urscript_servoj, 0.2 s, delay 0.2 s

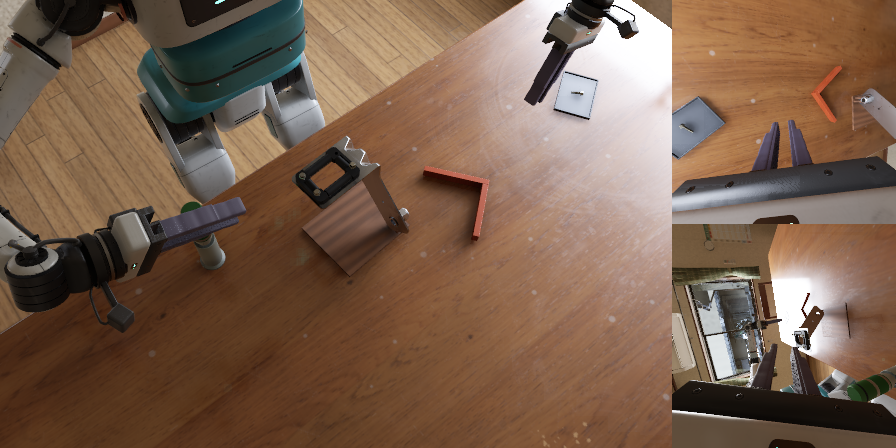R joints 46 63 -31 94 -42 80 -141, 447 -201 1076, 0 94 -33, -27 -32 -91, 25. L joints 46 79 -47 83 -74 83 8, 440 451 878, 10 -40 -91, 13 -90 41, 17. Torso joints 338. Base. Camera 868 -302 1828, -38 25 -89, 55 83 0
servoj([0.8006, 1.1063, -0.5357, 1.6421, -0.7407, 1.4013, -2.4552]) # right
rq_move(205) # right
servoj([0.8105, 1.3714, -0.8188, 1.4488, -1.2948, 1.4475, 0.1441]) # left
rq_move(221) # left
set_torso([0.338])
set_base([0.000, 0.000, 0.0000])

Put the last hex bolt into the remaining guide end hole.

servoj([0.8018, 1.1063, -0.5362, 1.6421, -0.7408, 1.4025, -2.4533]) # right
servoj([0.8791, 1.2926, -0.8606, 1.2178, -1.5447, 1.5180, 0.3074]) # left
set_base([0.000, 0.000, 0.0003])
